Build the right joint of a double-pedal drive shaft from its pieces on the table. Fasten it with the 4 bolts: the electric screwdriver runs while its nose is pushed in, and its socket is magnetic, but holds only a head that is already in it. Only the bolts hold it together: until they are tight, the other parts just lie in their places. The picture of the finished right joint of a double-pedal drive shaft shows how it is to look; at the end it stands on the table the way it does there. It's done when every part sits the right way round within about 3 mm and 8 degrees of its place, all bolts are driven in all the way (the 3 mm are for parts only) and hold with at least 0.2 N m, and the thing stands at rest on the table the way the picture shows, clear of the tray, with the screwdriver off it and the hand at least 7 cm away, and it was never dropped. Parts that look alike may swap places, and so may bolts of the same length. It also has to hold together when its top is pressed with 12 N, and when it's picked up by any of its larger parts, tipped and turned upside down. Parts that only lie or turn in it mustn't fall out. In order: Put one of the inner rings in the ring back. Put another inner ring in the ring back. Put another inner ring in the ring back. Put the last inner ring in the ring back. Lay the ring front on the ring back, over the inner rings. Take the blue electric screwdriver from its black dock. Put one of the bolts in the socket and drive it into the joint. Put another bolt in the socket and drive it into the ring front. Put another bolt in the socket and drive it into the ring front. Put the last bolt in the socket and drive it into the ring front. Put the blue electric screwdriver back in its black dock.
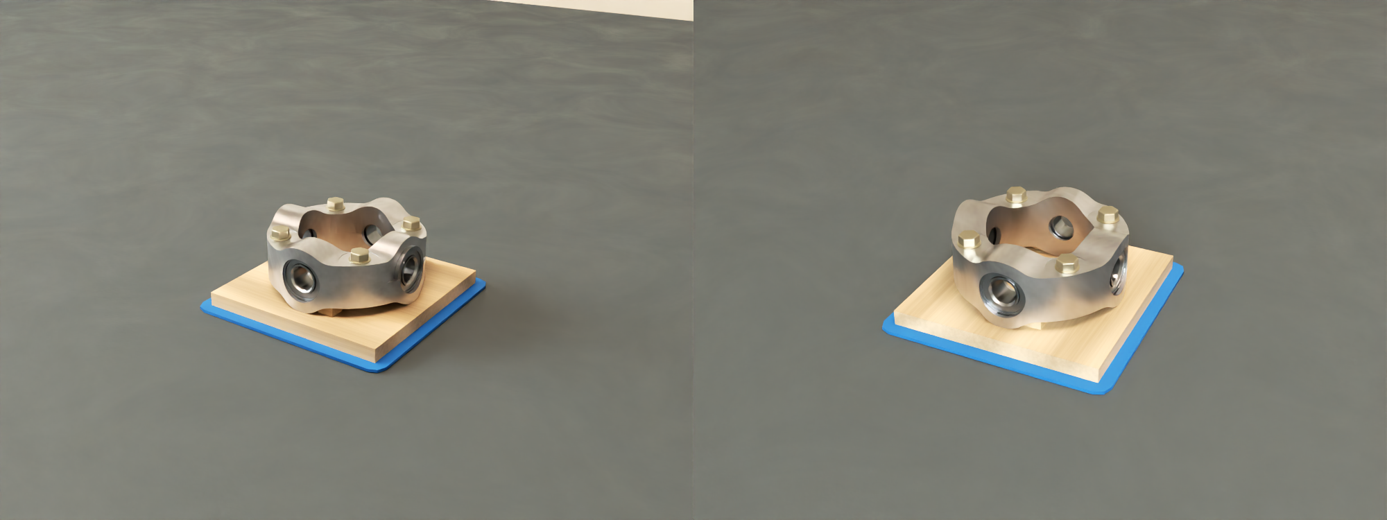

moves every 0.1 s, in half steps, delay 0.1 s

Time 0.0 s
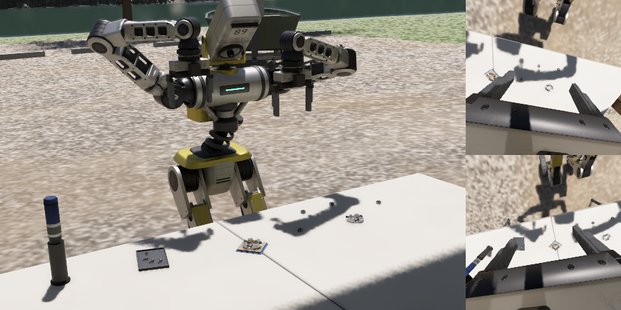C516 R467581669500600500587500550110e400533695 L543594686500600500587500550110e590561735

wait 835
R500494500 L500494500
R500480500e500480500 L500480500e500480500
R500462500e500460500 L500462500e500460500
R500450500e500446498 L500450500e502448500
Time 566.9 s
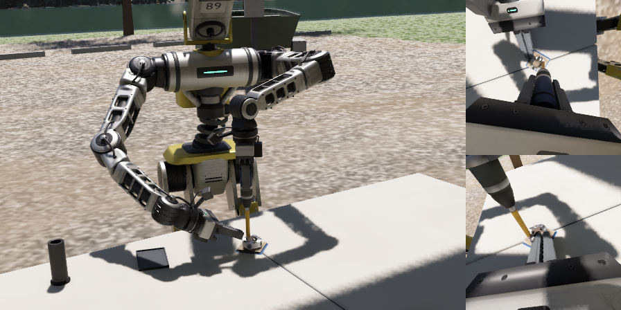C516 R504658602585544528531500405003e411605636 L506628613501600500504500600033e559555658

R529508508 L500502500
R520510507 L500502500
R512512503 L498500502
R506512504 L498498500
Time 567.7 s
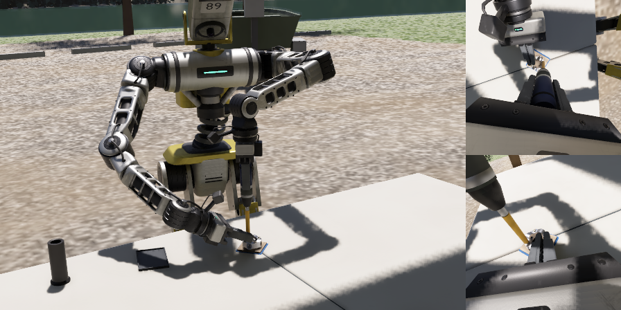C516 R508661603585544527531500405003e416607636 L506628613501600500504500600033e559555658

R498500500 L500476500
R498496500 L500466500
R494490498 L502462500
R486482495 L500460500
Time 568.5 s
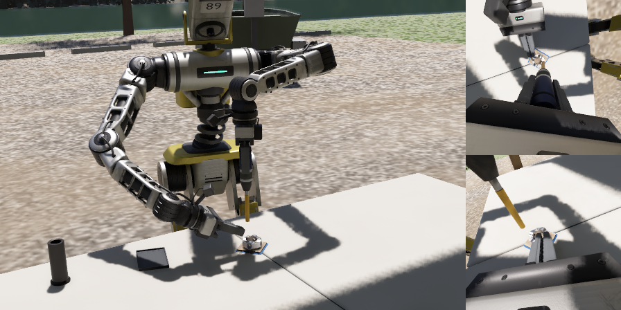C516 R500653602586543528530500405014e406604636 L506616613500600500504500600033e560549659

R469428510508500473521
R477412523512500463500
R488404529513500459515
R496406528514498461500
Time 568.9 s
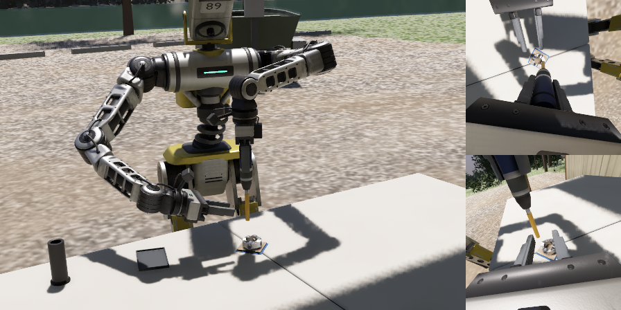C516 R495632607594516530530500405050e397604641 L506616613500600500504500600033e560549659

R504420524510498467504
R511440519507500478500
R517460513505500488500
R515476509
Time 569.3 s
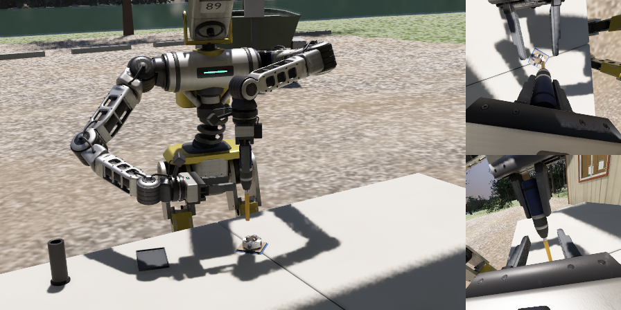C516 R497621610595501531531500405054e395606643 L506616613500600500504500600033e560549659

R510488503
R504496502
hold
hold
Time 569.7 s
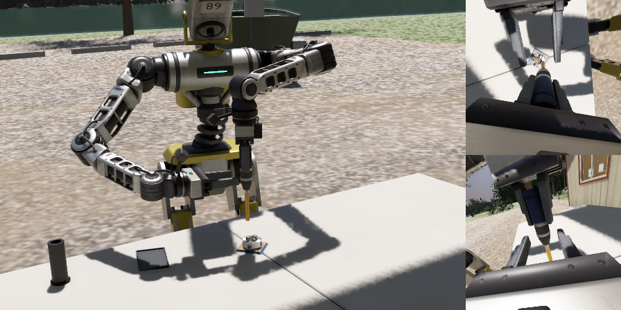C516 R498620610595501531531500405054e395606643 L506616613500600500504500600033e560549659

hold
R500500500
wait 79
R504498502
R510498503
R518498507e506498494
R525498510
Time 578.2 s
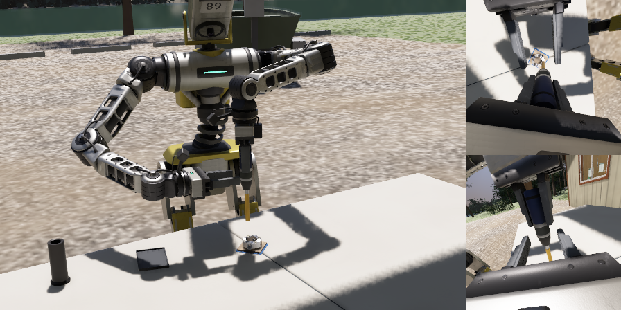C516 R500620611595501531531500405054e396606642 L506616613500600500504500600033e560549659

R531496512
R535498514
R533498512
R525500508
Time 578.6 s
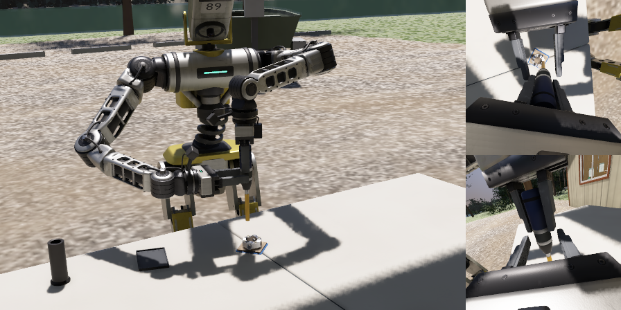C516 R507619614595501531531500405054e399607641 L506616613500600500504500600033e560549659

R516500507
R510498503
hold
hold
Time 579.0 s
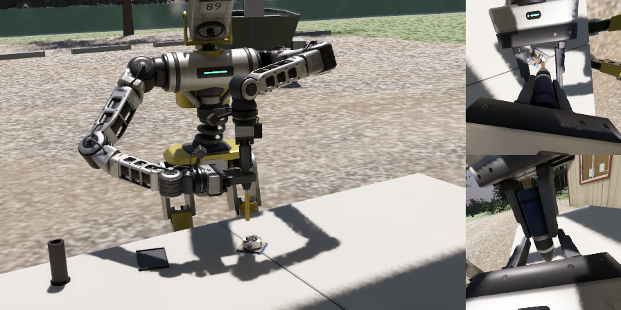C516 R510619614595501531531500405054e401607641 L506616613500600500504500600033e560549659

R500500500500500500460
R500500500500500500460
R500500500500500500460
R500500498500500500490
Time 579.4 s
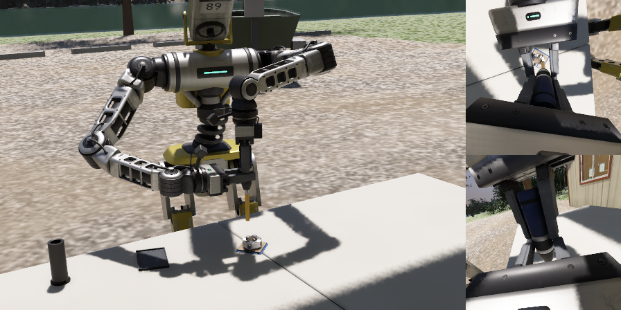C516 R510619614595501531531500405033e401607641 L506616613500600500504500600033e560549659

R500500500500500500490
R500500500500500500490
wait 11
L498500500500500500521
hold
hold
hold
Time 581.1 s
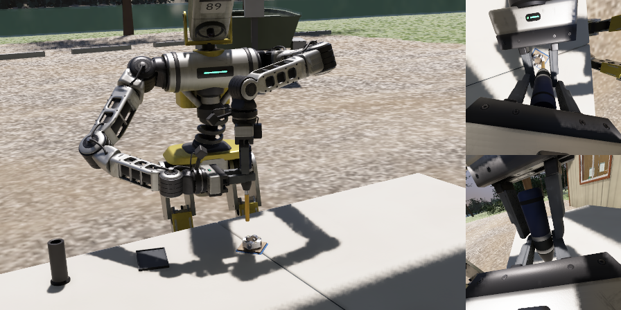C516 R510619614595501531531500405033e401607641 L505616613500600500504500600054e560549659

L502496500
L500488500
L500472500
R500498500 L498454500e498470506
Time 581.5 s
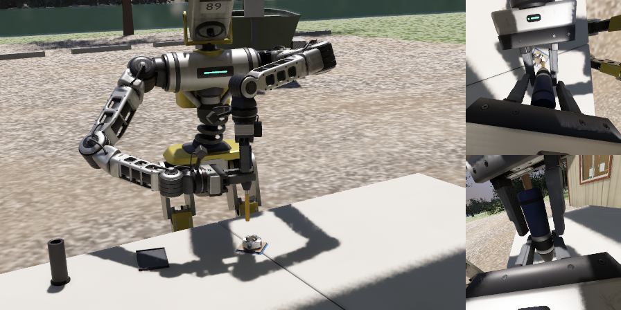C516 R510619614595501531531500405033e401607641 L505613613500600500504500600054e560548660

L502440502
L508432501
R498500500 L520432505
R492500497 L537440512
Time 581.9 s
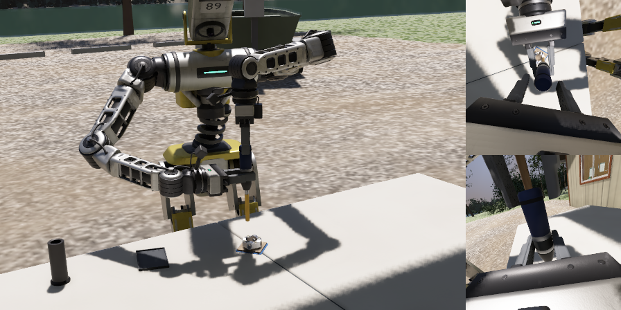C516 R510619614595501531531500405033e401607641 L508597614500600500504500600054e561540662

R480500493500502500500 L551454519
R467500488 L559468520
R453496483500504500500 L555480517
R436486474500508500500 L539488514
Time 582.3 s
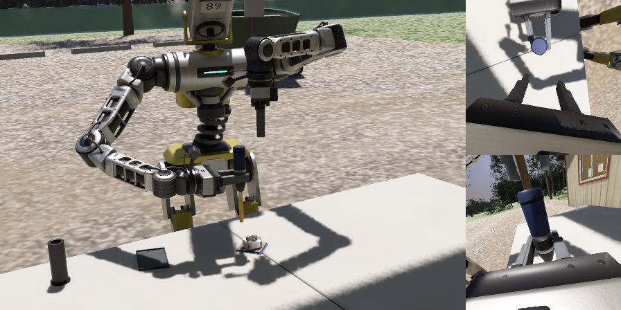C516 R503619612596501529529500404033e396606642 L519591617500600500504500600054e570537668

R424478469500514498500 L521494509
R418474467500522498500
R418472465500526500500
R415468461500526500500e434462532 L500500500
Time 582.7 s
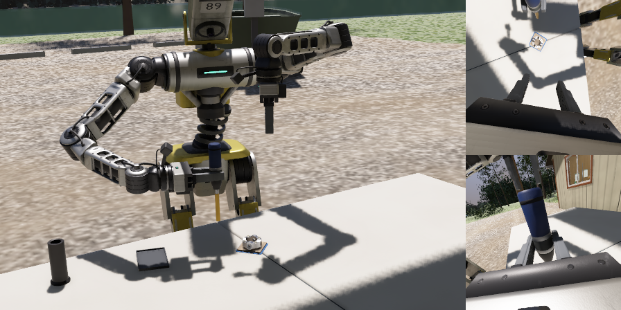C516 R486614605599501514514500401033e382601649 L522591618500600500504500600054e572537670

R415466457500526500500
R413466455500528500500
R413466457500528498500
R411468458500526498500
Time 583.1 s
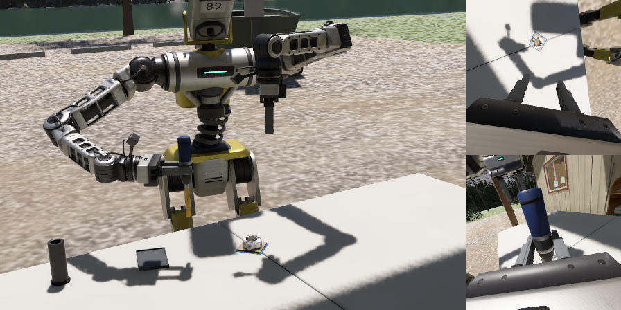C516 R467607596600501494494500400033e370592656 L522591618500600500504500600054e572537670

R411472456500526500500
R413478455500528500500e466452526
R413484459500528500500
R409488460500526500500
